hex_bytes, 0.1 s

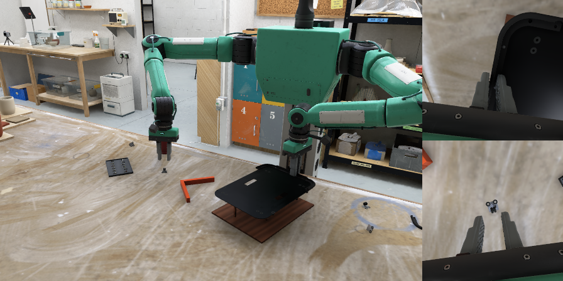R -184 586 1245, -2 100 -8, -99 -1 12, 26. L 299 555 1068, 1 100 1, -72 1 -69, 11. Base. Camera 650, 0 38 92, 100 -1 0

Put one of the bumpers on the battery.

7FA8078378017B9795C2B8097F5801800800800E53800800800
